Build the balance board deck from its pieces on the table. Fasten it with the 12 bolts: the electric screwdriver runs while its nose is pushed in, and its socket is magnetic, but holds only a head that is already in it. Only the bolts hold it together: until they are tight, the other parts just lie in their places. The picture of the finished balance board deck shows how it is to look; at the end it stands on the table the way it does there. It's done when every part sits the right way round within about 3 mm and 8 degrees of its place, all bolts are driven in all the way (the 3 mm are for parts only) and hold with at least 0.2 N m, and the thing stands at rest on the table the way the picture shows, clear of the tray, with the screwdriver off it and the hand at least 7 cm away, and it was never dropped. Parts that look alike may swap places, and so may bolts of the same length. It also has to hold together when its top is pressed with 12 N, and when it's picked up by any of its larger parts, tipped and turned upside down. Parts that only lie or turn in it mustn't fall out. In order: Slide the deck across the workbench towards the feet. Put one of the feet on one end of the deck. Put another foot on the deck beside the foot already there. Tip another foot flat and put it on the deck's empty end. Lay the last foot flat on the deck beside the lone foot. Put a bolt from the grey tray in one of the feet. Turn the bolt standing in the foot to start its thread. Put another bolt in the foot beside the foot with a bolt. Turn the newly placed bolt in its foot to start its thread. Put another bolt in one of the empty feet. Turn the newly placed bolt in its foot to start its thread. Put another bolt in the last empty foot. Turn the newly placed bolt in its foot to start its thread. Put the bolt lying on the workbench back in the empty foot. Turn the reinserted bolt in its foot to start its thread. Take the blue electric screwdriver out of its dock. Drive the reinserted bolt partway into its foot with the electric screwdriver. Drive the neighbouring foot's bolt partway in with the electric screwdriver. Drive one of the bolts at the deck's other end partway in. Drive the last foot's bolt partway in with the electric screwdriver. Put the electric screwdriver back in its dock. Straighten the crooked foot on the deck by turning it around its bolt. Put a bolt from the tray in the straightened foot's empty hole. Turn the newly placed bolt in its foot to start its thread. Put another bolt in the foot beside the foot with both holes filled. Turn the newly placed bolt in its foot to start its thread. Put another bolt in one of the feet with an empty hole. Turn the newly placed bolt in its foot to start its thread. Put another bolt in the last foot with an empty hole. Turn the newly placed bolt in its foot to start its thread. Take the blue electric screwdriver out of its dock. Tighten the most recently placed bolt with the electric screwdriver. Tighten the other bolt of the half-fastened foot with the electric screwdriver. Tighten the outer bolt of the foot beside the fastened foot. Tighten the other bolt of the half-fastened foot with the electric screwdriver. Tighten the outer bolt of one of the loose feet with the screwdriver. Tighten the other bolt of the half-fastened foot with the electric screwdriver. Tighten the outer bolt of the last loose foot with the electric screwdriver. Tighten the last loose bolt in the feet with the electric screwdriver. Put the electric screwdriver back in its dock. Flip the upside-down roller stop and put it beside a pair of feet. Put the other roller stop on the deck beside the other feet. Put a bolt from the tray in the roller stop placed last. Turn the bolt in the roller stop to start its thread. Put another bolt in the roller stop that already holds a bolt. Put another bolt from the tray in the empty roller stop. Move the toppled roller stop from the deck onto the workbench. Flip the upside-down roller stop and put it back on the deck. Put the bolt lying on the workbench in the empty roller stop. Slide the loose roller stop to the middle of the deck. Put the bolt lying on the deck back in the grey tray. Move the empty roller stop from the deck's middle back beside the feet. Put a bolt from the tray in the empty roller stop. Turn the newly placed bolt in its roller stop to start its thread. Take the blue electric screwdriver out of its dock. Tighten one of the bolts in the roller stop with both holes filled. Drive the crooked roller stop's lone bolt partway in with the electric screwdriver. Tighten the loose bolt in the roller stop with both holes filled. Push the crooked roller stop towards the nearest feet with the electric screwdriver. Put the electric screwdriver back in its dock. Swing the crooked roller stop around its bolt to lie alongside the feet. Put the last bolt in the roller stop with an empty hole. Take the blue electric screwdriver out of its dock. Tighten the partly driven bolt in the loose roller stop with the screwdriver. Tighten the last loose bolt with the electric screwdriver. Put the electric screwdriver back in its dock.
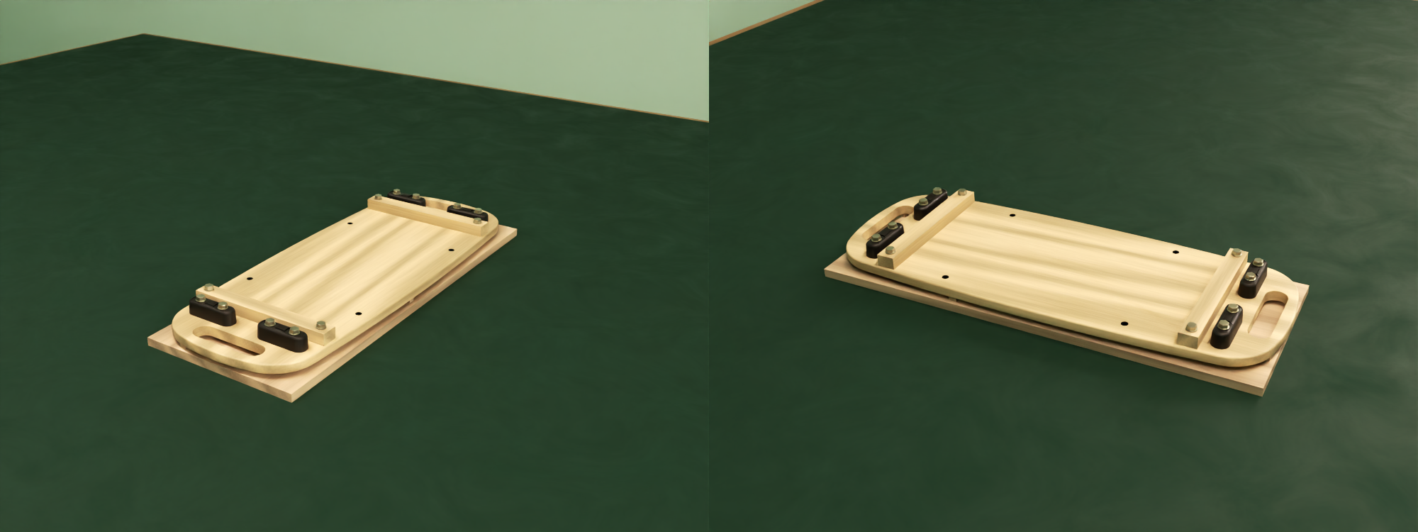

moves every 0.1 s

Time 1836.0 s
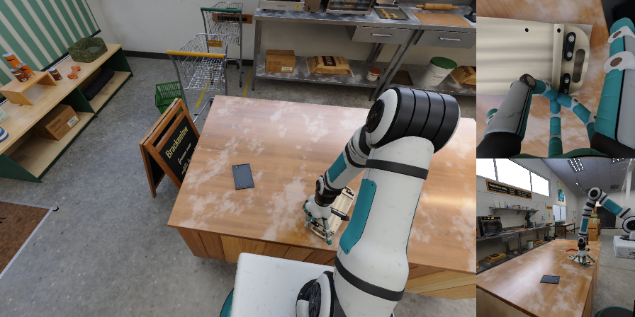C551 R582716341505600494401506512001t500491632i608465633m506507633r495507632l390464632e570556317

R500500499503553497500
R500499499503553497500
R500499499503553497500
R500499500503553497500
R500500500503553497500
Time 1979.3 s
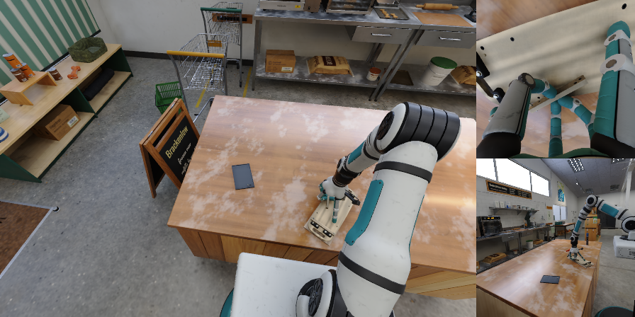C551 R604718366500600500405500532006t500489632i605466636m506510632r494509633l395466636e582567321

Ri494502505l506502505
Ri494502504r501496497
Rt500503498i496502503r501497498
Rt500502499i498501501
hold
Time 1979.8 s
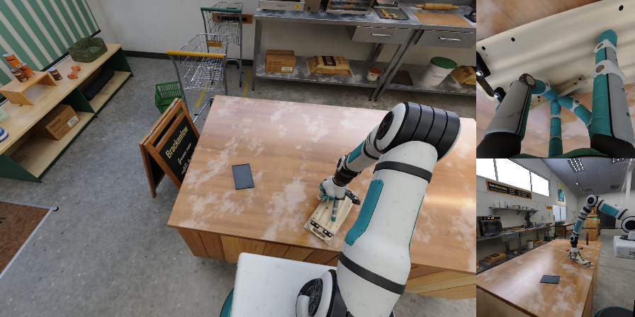C551 R604718366500600499405500532003t500491631i598468641m506509632r494508632l400468640e582566321

Rt500503499
hold
Rt500503498
Rm498497498r502497498
Rt500502499
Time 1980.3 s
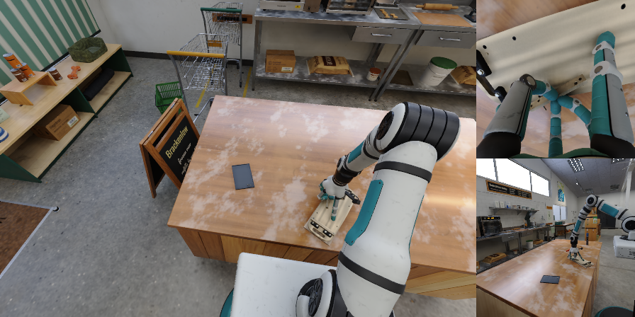C551 R604718366500600499405500532003t500492630i596469642m506509632r494508632l401468640e582567321

hold
hold
R501501500501500500500
hold
hold
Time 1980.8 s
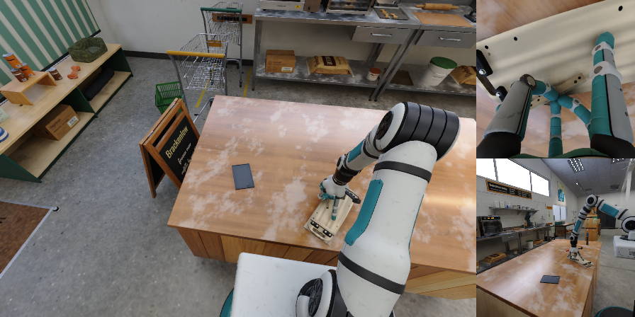C551 R605717366501600498405501532002t500493630i595469643m506509632r495508632l401468640e582566321

R500501499
hold
Rm499497498
Rt500500501i506498496m499498499l498499499
Rr501499499l498499498
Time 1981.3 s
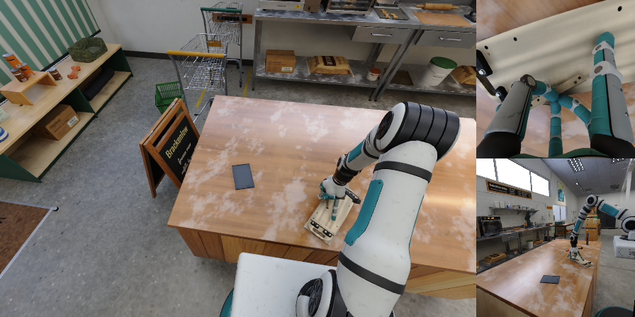C551 R604717366501600498405501532002t500493630i596469642m506509632r495508632l400468640e582566321

Ri507497495l497499497
Ri507498495r500499499
Rt500498502i506498495m500499499l500500499
Ri506498495
Ri506498495m500499500l499499499
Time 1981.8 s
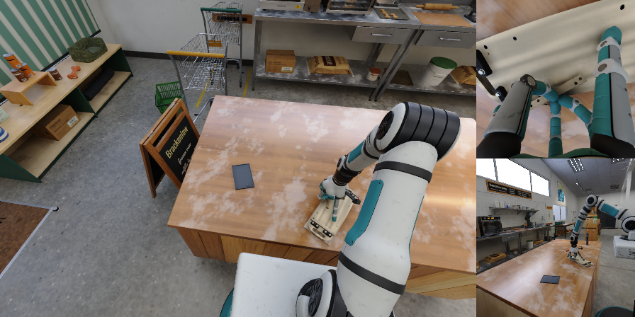C551 R604717366500600499405501532002t500493630i601467639m506509632r494508632l400467638e582566321

Rt500500501m499499499r501499499
Ri504498497m498498499r502498499l500500501
Rt500501500i502499499r502498498l504501503
Ri499500500l506502504
Ri499501501m499498499r501498499l504501502
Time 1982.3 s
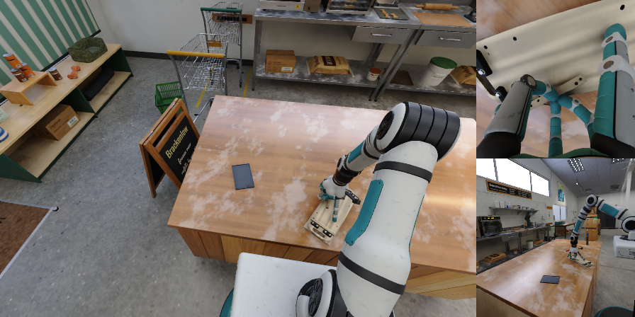C551 R604717366501600499405501532002t500493630i603466637m506508632r495508632l402468640e582566320

Rt500500501i499501501m500499499r501499499l502501501
Rt500499501i499501501l498500499
Rt500498502i502499498r500499500l496499497
Rt500499501i504498496m500499500l494498496
Ri504498497l494498496
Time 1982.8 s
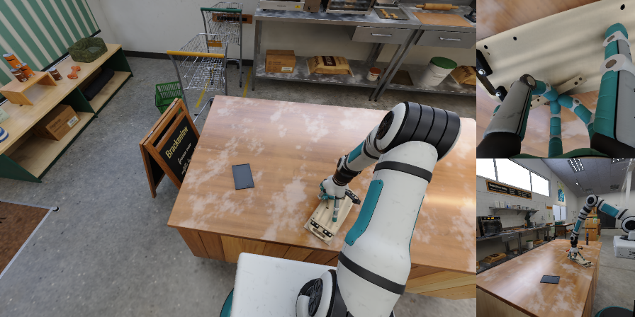C551 R604717366501600500405501532002t500492631i604466637m506509632r494508632l399467638e582566320

Rt500500501i500500499r501499499l496499498
Ri498501501l499500499
Ri499500500m499500500
Rr501500499l499500499
Rt500499501i502499499l497499498
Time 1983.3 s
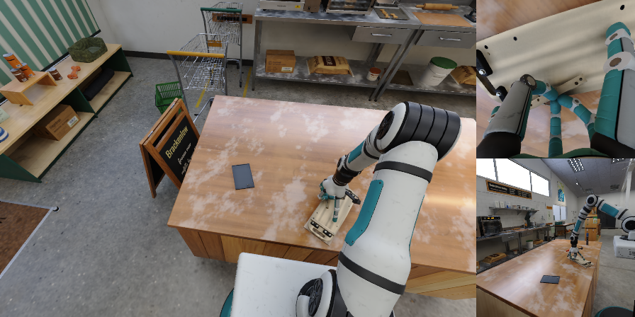C551 R604717366501600500405501532003t500493631i605466635m506509633r494508633l396466636e582566320

Ri503499498l497499498
Rl497499498
Ri502500498m500499500r500499500l498499498
Rt500500501
Ri501500500m500499499r501498499
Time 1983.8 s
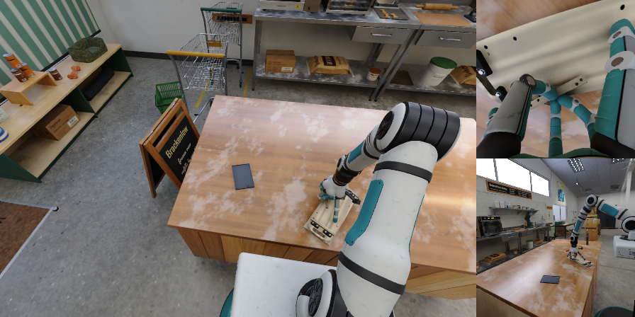C551 R604717366500600499405501532003t500492631i608465633m506509633r494508633l392465633e582566321

Ri499500501l501500501
Rr501499499
Ri499500501l501500501
Ri501500499l499500500
Rt500498501m500499500
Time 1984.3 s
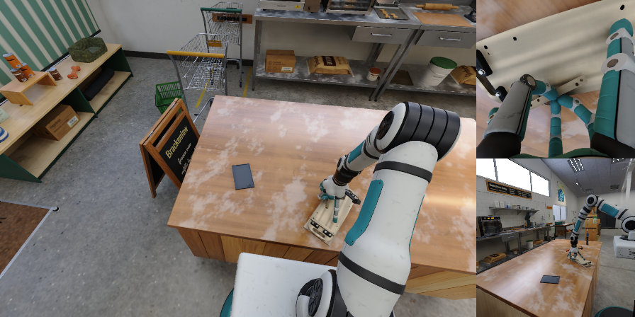C551 R604717366500600499405501532003t500492631i608465634m506509632r494509633l392465634e582566320

Rt500499501i501500499l499500499
Ri502499498l499500499
Rt500501500i501500499
Ri499500500m499499499l501500500
Ri498500501
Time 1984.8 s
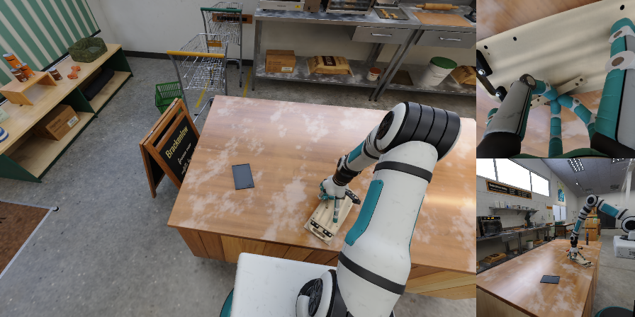C551 R604717366500600499405501532003t500492632i608465633m506509633r494509633l392465633e582566320

Ri499500501l501500501
Rt500500501m500499500
Ri501500500l499500500
hold
Ri501500499l499500499
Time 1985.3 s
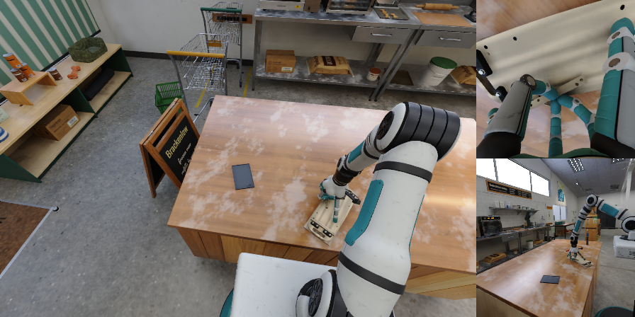C551 R604717366500600499405501532003t500492632i608465633m506509633r494509633l391465633e582566321

Ri501500499l499499499
hold
hold
Ri501500499l499500499
hold
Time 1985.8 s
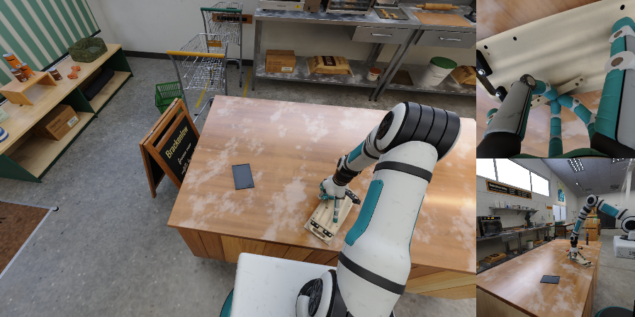C551 R604717366500600499405501532003t500492632i609465632m506509633r494509633l390464632e582566321

hold
hold
hold
hold
hold
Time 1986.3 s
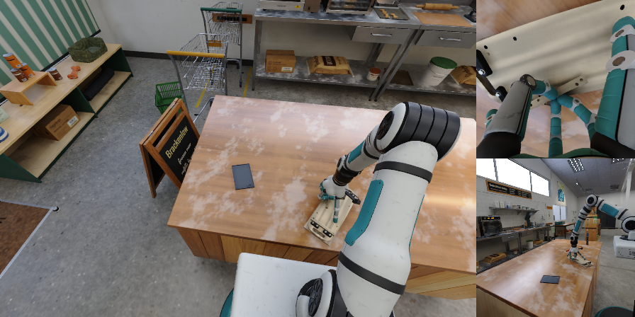C551 R604717366500600499405501532004t500492632i610465632m506509633r494509633l389464631e582566320

hold
Ri501500500
hold
hold
hold
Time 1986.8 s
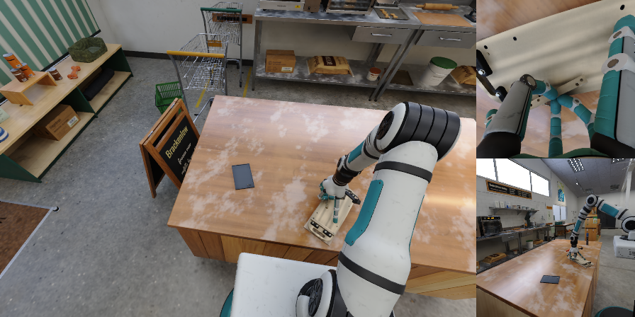C551 R604717366500600499405501532004t500492632i611464631m506509633r494509633l389464631e582566320

Ri500499499
hold
hold
hold
hold
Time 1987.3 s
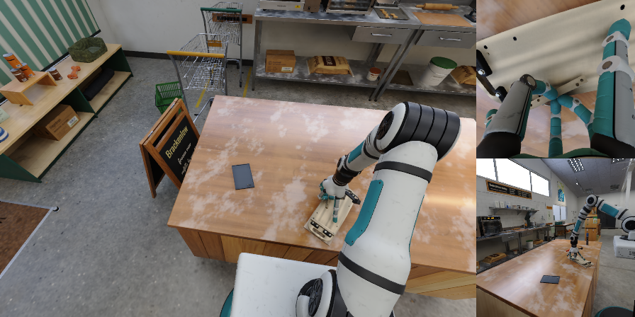C551 R604717366500600499405501532004t500492632i607465634m507509633r494509633l389464631e582566321

Ri504499496
hold
hold
hold
hold
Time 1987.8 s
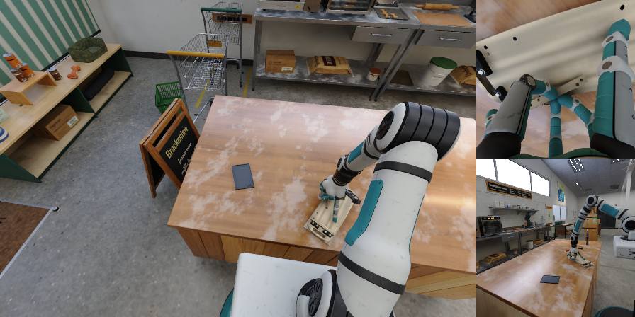C551 R604717366500600499405501532004t500492632i607465634m507509633r494509633l389464631e582566320

hold
hold
hold
hold
hold
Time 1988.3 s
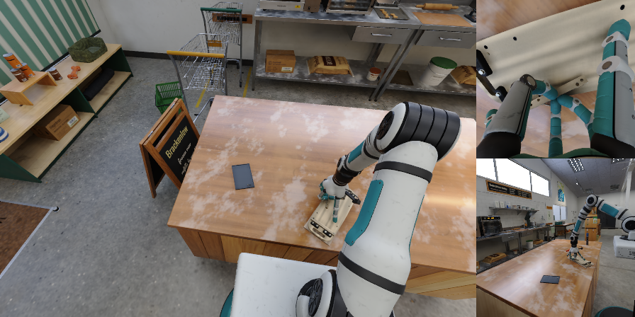C551 R604717366500600499405501532004t500492632i607465634m506509633r494509633l389464631e582566320

hold
hold
hold
hold
hold
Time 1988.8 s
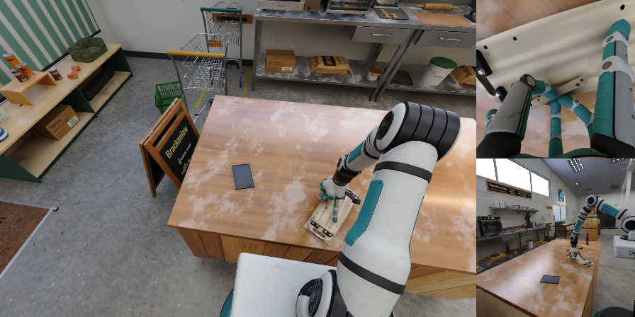C551 R604717366500600499405501532004t500492632i607465634m506509633r494509633l389464631e582566321

Rt500499500
Rt500500499
Rt500501500
hold
R500500499l501500500
